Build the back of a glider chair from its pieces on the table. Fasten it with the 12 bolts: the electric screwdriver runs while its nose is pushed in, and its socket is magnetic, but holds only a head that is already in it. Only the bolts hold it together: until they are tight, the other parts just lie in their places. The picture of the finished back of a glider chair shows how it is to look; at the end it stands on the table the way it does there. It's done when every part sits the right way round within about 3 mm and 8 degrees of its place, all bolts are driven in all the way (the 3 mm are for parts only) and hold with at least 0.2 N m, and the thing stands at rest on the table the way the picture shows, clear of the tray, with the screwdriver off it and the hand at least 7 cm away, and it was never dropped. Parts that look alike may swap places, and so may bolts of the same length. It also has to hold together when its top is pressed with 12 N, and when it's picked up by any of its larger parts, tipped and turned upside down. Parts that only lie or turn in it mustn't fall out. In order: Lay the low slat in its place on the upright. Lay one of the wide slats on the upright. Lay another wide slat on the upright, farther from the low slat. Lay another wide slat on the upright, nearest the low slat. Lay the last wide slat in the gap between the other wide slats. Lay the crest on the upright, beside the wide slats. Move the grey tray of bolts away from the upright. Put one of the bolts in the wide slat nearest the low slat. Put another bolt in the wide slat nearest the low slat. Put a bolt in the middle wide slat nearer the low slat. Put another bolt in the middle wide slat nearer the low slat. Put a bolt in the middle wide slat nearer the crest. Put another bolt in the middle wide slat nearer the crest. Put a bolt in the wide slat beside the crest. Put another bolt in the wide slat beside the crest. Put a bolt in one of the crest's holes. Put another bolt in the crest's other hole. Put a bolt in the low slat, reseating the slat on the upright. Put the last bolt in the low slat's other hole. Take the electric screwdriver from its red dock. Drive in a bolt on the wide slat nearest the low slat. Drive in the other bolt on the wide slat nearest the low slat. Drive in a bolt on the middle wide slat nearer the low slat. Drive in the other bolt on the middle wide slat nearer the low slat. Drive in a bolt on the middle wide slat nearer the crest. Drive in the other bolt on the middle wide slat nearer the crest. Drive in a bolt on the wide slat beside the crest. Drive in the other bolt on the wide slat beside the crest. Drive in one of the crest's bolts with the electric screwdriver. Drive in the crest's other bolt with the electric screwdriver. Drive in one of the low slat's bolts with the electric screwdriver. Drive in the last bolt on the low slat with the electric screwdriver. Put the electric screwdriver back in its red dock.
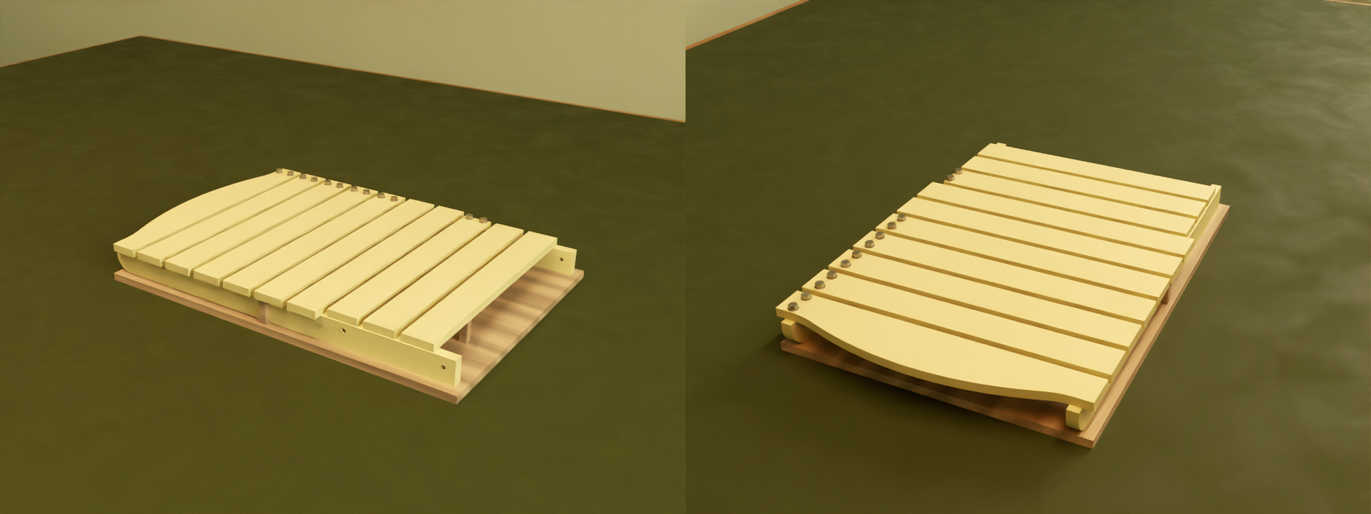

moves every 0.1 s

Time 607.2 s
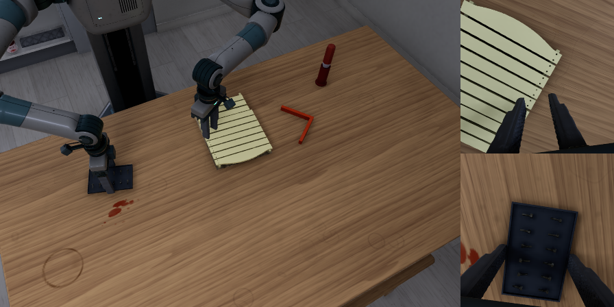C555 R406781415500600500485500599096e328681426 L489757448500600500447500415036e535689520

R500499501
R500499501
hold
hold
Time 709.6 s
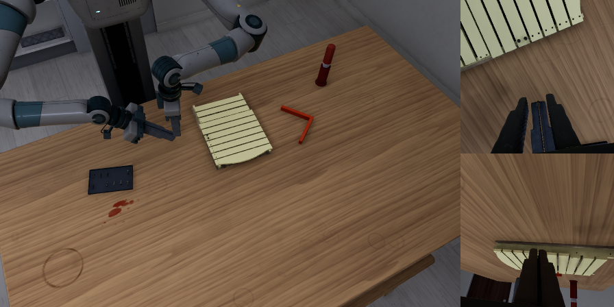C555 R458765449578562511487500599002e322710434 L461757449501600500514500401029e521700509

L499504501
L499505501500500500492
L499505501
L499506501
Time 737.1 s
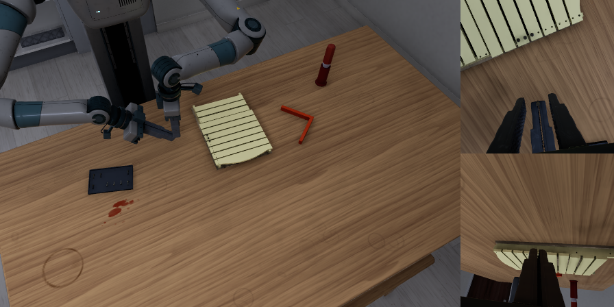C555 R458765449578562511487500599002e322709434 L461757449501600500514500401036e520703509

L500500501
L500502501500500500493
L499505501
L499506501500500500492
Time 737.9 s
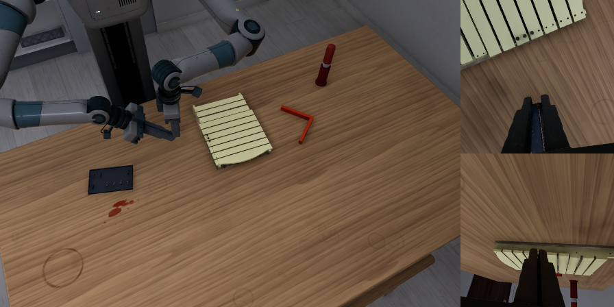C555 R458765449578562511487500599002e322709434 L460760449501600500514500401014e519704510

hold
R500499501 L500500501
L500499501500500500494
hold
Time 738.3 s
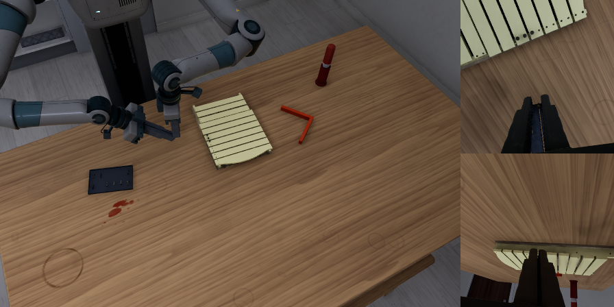C555 R458765449578562511487500599002e322709434 L460761449501600500514500401010e519705510

L500499501500500500496
hold
L500499501500500500497
hold
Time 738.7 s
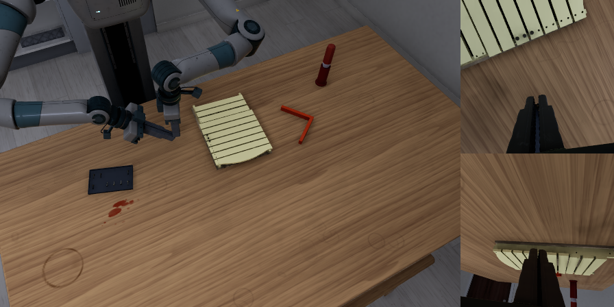C555 R458765449578562511487500599002e322709434 L460761449501600500514500401006e519705510

hold
L500499502
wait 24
R500499501500501500514
R500499501500501500507
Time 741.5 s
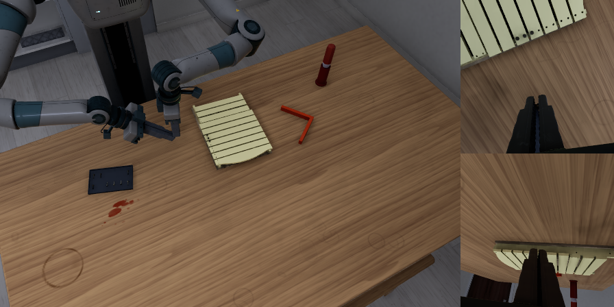C555 R458765449578562510487500599014e322709434 L460761449501600500514500401006e519705510

hold
hold
hold
R498500501
R496500500
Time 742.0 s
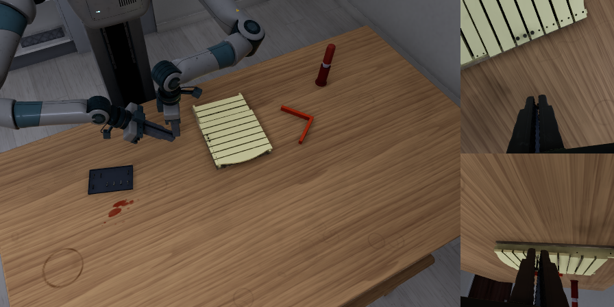C555 R457765449578562510487500599008e322710434 L460761449501600500514500401006e519705510

R493500500499499500500 L501497501
R489500499497499501500 L504496502
R483500496494497502500 L508495502500501500500
R478500493489495504500 L514496502500505500500
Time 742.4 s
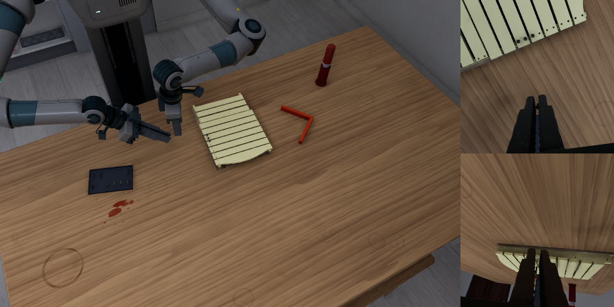C555 R453766447577563509485504599008e319708434 L462760450501600500513500401006e520704510

R473502489483492506500 L522497502500510500500
R470504486476489509500e489478496 L531500502500515500500
R466506482471485512500 L540504503500521501500
R464505479467483515500 L547508503500526501500
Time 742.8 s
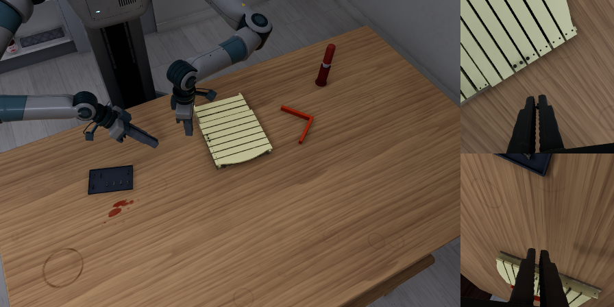C555 R441767442568573499469530590008e313701433 L474761450500600501492501400006e525702515

R462505477467481517500 L552511503500529500500
R461505477467479519500e498472494 L552512502499529500500
R460505476468478521500 L547513502499527500500
R459505477470477523500 L538514502499522500500
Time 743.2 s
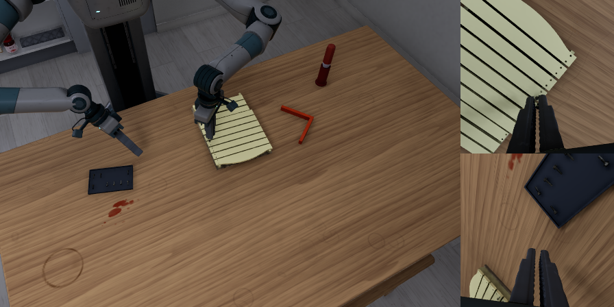C555 R427769433553583482439551560008e311692432 L491765450500600500458500409006e533701523

R459504477472477524500e506472493 L527513501500516500500
R459503477474476526500 L517511501500511499500
R459502477475476527500 L509509501
R459502478477476528500 L504507501
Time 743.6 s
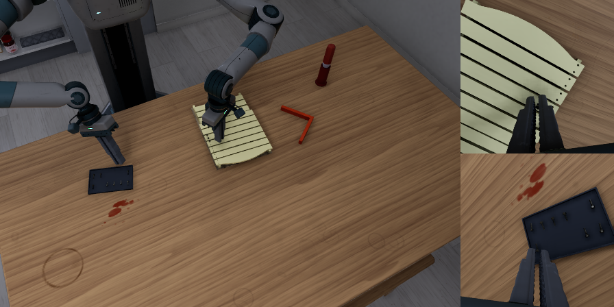C555 R413771424533588467412541522008e313682430 L497770451500600501447501415006e536702526

R461503480480477529500 L501505502
R465505481483479528500e520480493 L500503502
R471507484486482525500 L500501501e499498499
R476509488490486520500
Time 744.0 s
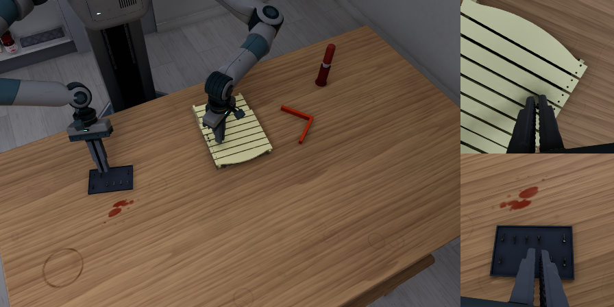C555 R401773418515588455401512491008e317676428 L498771451501600501447501415006e536703527

R483510492493490515500
R488512496496494510500
R495510498498497505500
R499506499
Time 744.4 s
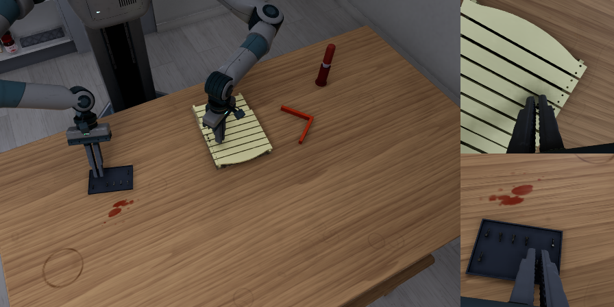C555 R397777416508587451401500484008e321675427 L498771451501600501447501415006e536702527

R500503500
hold
hold
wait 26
L494500498
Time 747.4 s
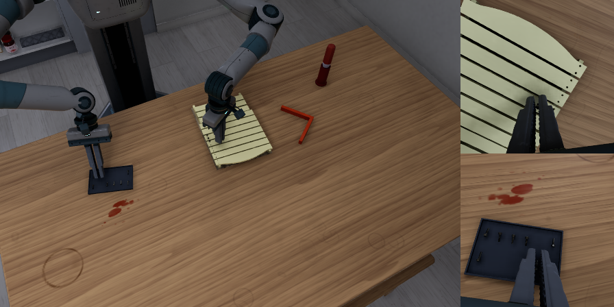C555 R397778415508587451401500484008e322676427 L498771451501600500447501415006e536702527

L488500495
L484500493
L485500493
L489501495
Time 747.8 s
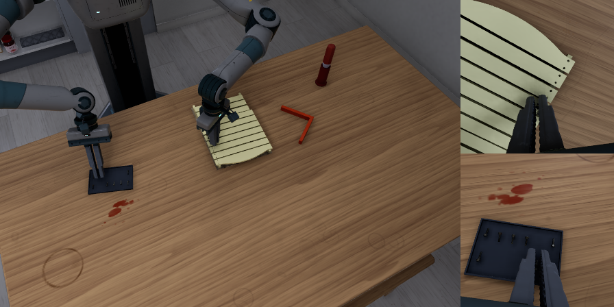C555 R397778415508587451401500484008e322676427 L492771448501600501447501415006e533702523

L494501497
L497501499
hold
L499501501
hold
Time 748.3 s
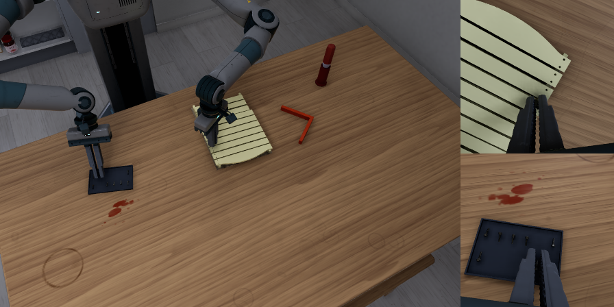C555 R397778415508587451401500484008e322676427 L491772447501600501447501415006e532703522

L500500501
L501500501
hold
L500499502
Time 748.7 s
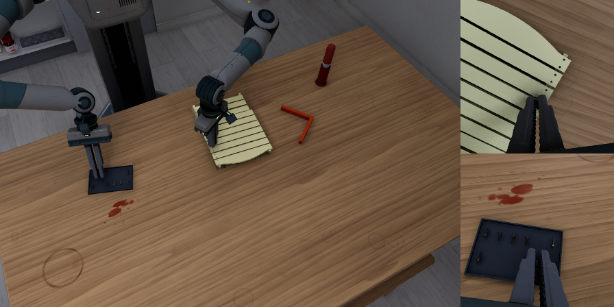C555 R397778415508587451401500484008e322676427 L491772447501600500447501415006e532703522

L500500502
L499501501
hold
L500501501
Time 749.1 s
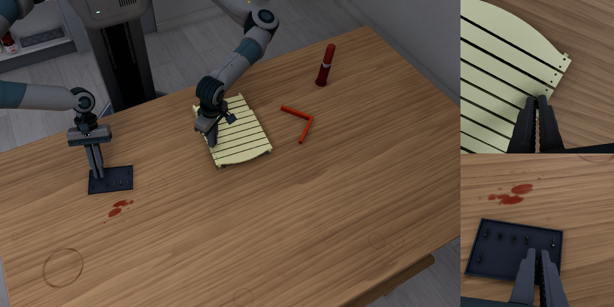C555 R397778415508587451401500484008e322676427 L491773447501600500447501415006e532703522

hold
hold
L500500501
hold
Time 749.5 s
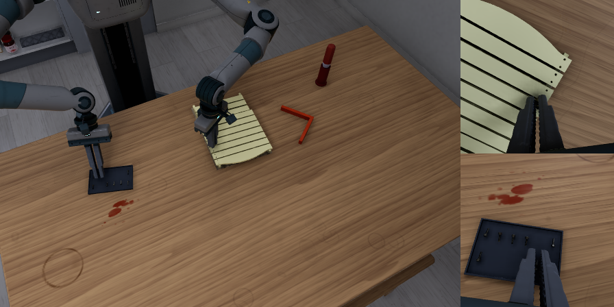C555 R397778415508587451401500484008e322676427 L491773447501600500447501415006e532703522

hold
L500500501
L500501501
hold
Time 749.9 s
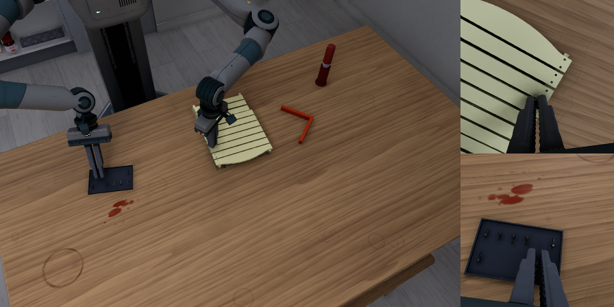C555 R397778415508587451401500484008e322676427 L491773447501600500447501415006e532704522

hold
hold
L500500501
hold
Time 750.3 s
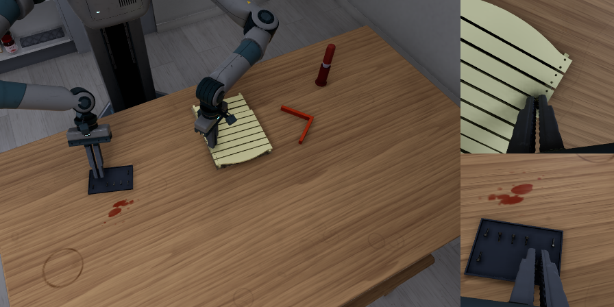C555 R397778415508587451401500484008e322676427 L491774447501600500447501415006e532704522

hold
hold
hold
hold
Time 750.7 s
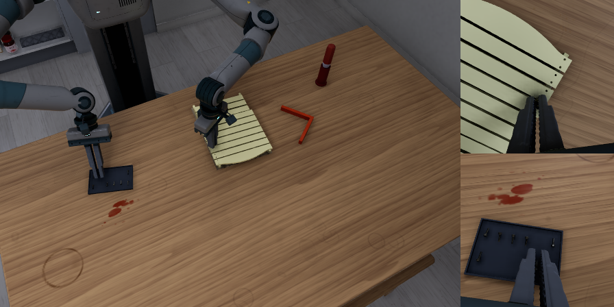C555 R397778415508587451401500484008e322676427 L491774447501600500447501415006e531704522

hold
Le495515502
hold
hold
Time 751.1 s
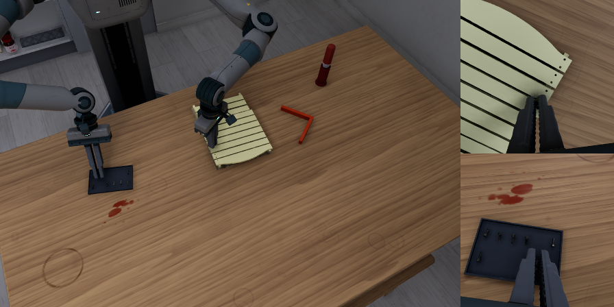C555 R397778415508587451401500484008e322676427 L491774447500600500447501415006e531707523

hold
hold
hold
hold
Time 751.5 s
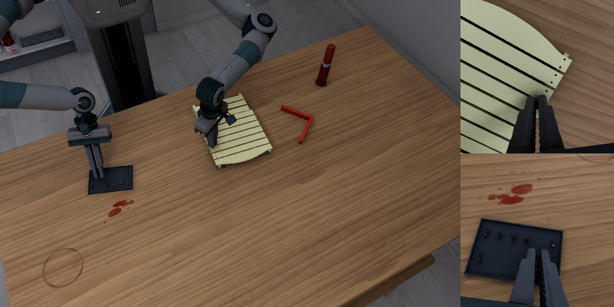C555 R397778415508587451401500484008e322676427 L491774447501600500447501415006e530707523

hold
hold
hold
hold
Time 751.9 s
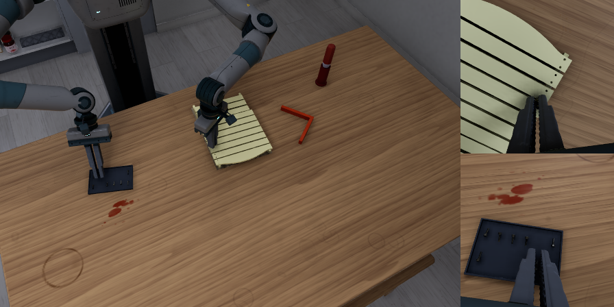C555 R397778415508587451401500484008e322676427 L491774447501600500447501415006e530707523

hold
hold
hold
hold
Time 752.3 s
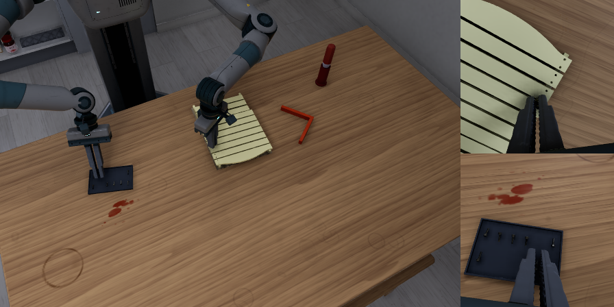C555 R397778415508587451401500484008e322676427 L491774447501600500447501415006e530707523

hold
hold
hold
hold
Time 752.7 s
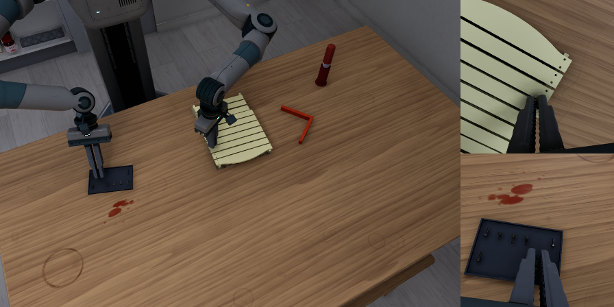C555 R397778415508587451401500484008e322676427 L491774447501600500447501415006e530707523

hold
L500500501500501500500
hold
hold
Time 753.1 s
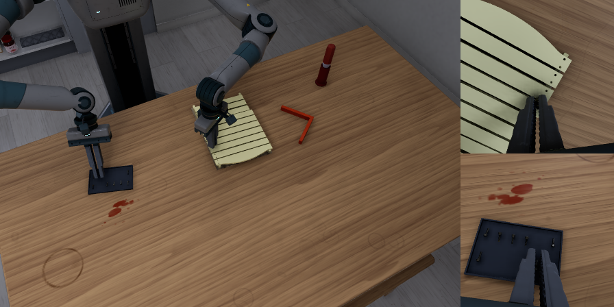C555 R397778415508587451401500484008e322676427 L491774447500600500447501415006e530707523

hold
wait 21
L500500501500500500506
R500500501
R500501500500499500500
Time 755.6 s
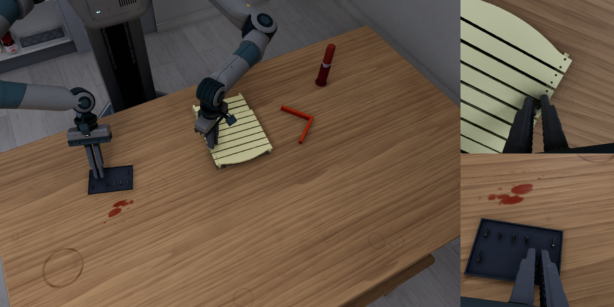C555 R397778415508587451401500484008e322676427 L491774447500600501447501415012e530708523

R500503500500498500500 L500499501
R499504500499498500500
R499505500 L500497501
R499505500500499500500 L500496501
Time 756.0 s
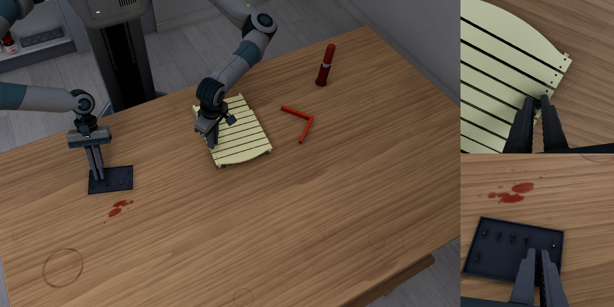C555 R397780415509587451402500482008e321677427 L491774447500600501447501415012e530707523

L500494501
R500502502 L500491501
R500501502 L498487501500498500500
R500500502500500500497 L493484501500495500524
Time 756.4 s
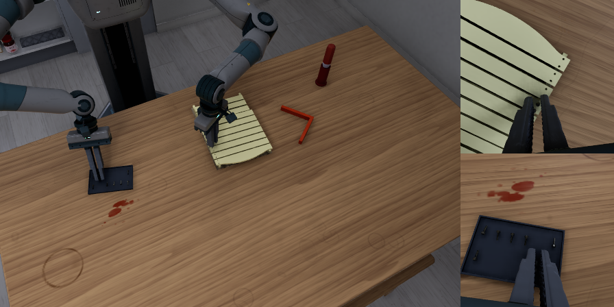C555 R397780415510587451402500481008e321677427 L491771447500600501448501415012e531706523

L485482502500491500500
L477479502500486500500
R500500501500500500497 L469476503500480500500
L461473504500474500500
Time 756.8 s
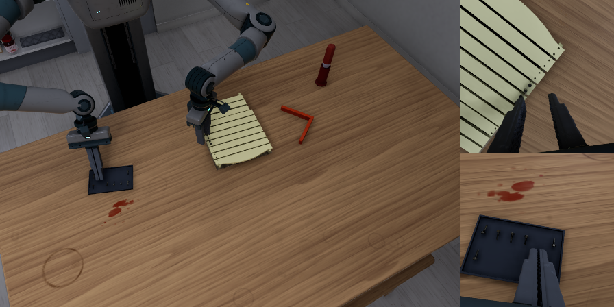C555 R397780415509587451402500481002e321677427 L482763448500600500465500406036e529705520

R500499501 L456473505500471500500e485491480
R500497501 L456476505500470500500e485486479
R500494501 L461482504500473500500
R500490501500500499500 L467488504500477500500
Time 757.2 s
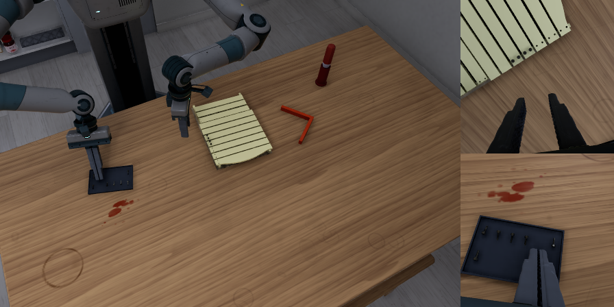C555 R397780415510587451402500481002e321677427 L467755449501600500500500400036e524701513

R503487503501502497500 L475495503500483501500
R508486506503505494500 L483501502500489501500
R515487509505509489500 L491505502500494501500
R521488513508512484500 L496506502
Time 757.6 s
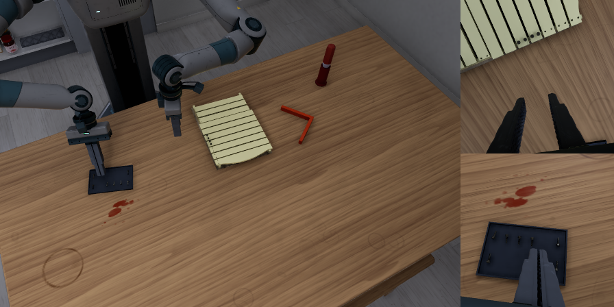C555 R400775417514588454401510489002e319676428 L462756449500600500513500401036e520703510

R526491516511516480500 L499504501500499500500
R530493518514519477500
R533494520516521475500
R534494521518521474500
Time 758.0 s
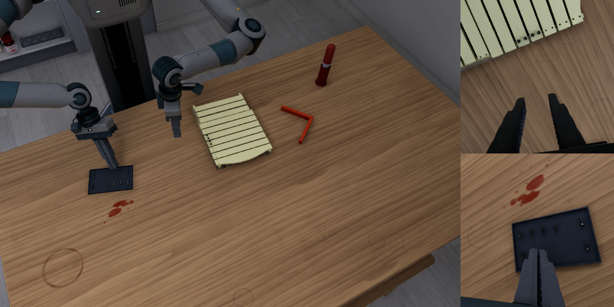C555 R411773423529589465408537516002e315680429 L461757449500600500514500401036e520703510

R534494522520521475500
R534493522522521476500e491519505
R534493523523521477500
R534492523524521478500
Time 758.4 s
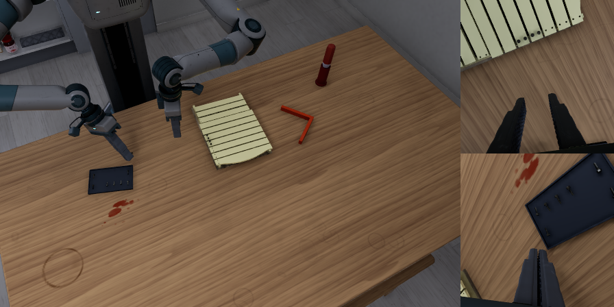C555 R423771431547585478431551551002e312688431 L461757449500600500514500401036e520704510

R533492523526520480500
R534491523527520481500
R535491522528519482500e503520504
R535491522529518483500
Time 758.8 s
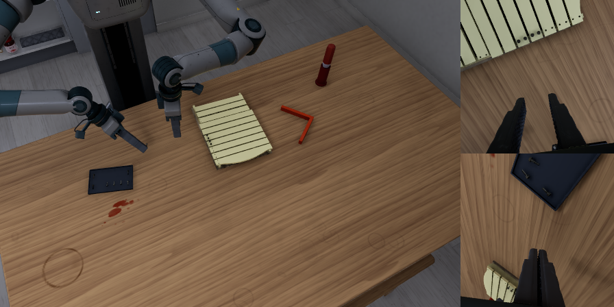C555 R435768439563578492459541581002e311696433 L461757449500600500514500401036e520703510

R535492522530517485500
R534493522530516487500
R534493520527513489500
R533493518523511491500e517519500
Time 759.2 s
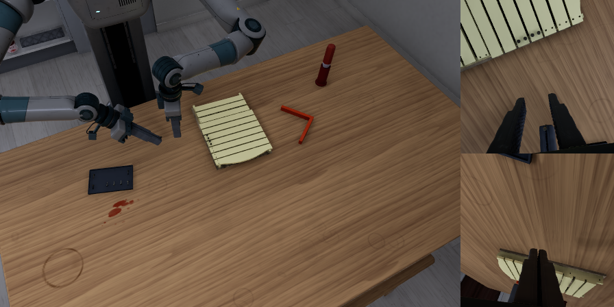C555 R447766446574567506480513597002e314704434 L461757449500600500514500401036e520703510

R530495515517508493500
R526497511512505495500
R520498507507503497500
R514499504
